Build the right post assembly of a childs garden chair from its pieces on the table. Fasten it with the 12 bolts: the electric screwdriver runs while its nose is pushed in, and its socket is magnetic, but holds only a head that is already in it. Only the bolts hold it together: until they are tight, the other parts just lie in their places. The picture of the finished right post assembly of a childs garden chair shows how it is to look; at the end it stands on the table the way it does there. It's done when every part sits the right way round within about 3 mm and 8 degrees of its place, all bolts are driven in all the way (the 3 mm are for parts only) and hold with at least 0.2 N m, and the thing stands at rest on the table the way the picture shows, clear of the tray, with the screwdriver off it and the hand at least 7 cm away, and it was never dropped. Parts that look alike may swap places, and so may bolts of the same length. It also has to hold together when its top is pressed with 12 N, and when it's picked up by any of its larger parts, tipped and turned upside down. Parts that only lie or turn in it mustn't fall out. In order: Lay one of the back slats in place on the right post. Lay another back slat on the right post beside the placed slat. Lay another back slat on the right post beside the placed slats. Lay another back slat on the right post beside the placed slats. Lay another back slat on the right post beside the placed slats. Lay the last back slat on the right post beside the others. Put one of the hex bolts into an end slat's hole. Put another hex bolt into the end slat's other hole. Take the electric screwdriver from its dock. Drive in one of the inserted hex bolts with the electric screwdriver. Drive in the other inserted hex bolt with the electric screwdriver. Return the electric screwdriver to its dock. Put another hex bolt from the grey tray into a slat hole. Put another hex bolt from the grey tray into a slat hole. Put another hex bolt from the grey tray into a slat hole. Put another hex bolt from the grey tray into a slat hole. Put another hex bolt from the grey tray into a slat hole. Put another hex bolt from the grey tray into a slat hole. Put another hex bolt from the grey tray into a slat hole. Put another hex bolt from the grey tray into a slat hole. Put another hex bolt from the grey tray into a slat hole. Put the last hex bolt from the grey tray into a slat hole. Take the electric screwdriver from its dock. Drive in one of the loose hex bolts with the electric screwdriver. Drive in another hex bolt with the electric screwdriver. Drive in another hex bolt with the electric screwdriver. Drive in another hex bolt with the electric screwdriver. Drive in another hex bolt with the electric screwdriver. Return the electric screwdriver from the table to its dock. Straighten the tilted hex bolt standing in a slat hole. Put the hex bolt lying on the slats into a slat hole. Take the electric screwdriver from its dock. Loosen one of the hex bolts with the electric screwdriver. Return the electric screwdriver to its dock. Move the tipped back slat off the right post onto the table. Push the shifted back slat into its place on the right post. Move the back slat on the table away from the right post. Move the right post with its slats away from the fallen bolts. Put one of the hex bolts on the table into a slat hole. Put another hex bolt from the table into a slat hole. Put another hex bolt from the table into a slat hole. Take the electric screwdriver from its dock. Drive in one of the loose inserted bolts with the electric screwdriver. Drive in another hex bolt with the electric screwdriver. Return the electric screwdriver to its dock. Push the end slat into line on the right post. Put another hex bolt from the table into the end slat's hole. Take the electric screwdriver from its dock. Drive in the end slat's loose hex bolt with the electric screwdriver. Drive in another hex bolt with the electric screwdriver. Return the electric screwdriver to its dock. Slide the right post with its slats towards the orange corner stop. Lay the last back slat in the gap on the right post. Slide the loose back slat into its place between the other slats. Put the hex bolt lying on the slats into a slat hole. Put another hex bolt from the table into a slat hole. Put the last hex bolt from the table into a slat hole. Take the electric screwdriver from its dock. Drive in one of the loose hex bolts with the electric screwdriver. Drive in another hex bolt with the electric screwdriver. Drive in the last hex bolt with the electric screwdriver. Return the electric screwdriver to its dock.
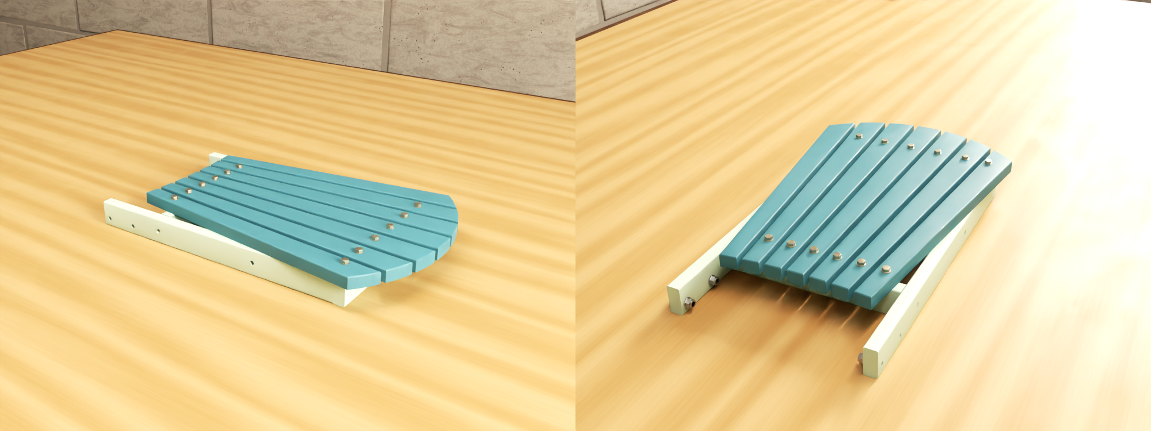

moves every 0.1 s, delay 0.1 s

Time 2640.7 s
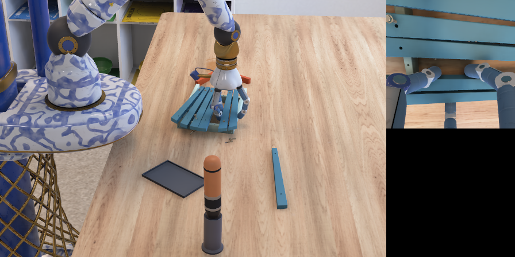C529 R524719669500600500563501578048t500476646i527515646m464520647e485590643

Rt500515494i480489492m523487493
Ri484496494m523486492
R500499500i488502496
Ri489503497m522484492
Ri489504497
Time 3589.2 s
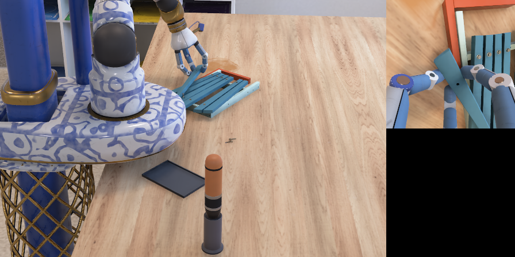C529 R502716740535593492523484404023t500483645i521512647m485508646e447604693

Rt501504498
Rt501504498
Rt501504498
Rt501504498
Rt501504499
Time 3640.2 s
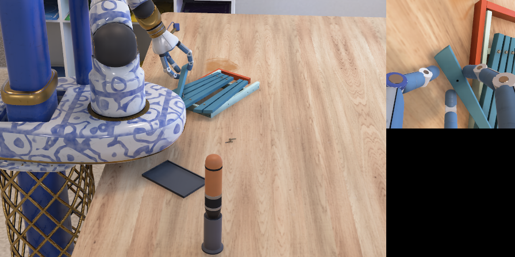C529 R490717741547588503544479413038t500473646i524514647m477514646e439601690

hold
hold
Ri499500499
hold
Ri499500500
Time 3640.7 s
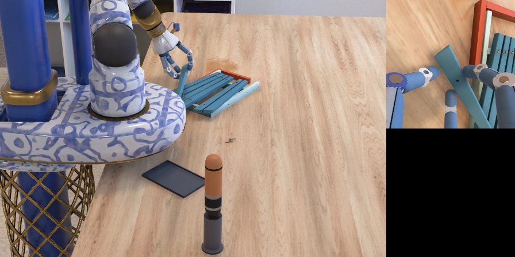C529 R490717741547588503544479413038t500473646i524514646m477514646e439601690

hold
hold
hold
hold
hold
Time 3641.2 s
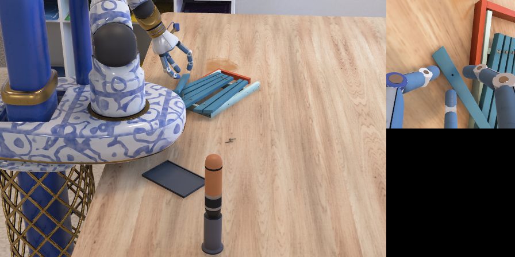C529 R490717741547588503544479413038t500473646i524514647m477514646e439601690

hold
hold
hold
hold
hold
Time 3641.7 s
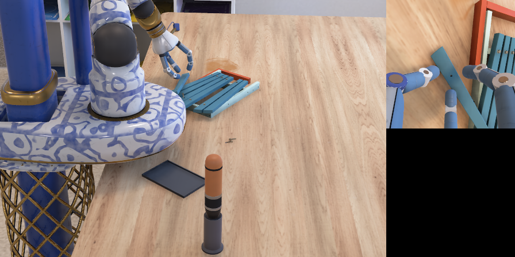C529 R490717741547588503544479413038t500473646i524514647m477514646e439601690

hold
hold
hold
hold
hold
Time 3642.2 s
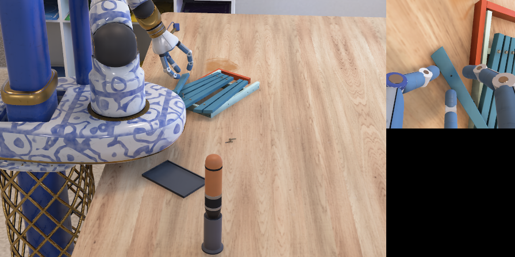C529 R490717741547588503544479413038t500473646i524514647m477514646e439601690

hold
hold
hold
hold
hold
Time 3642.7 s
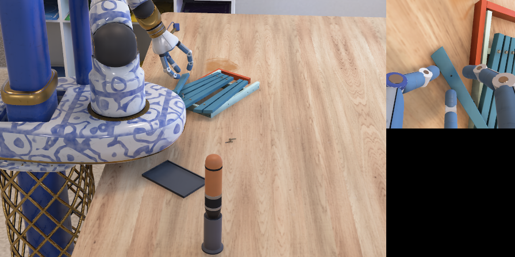C529 R490717741547588503544479413038t500473646i524514647m477514646e439601690

hold
hold
hold
hold
hold
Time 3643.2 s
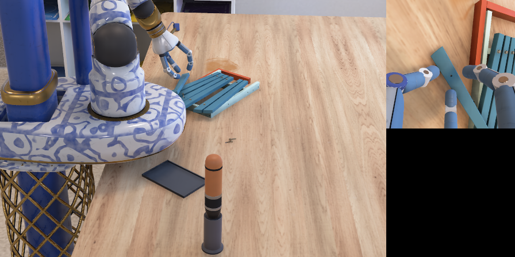C529 R490717741547588503544479413038t500473646i524514647m477514646e439601690

hold
hold
hold
hold
hold
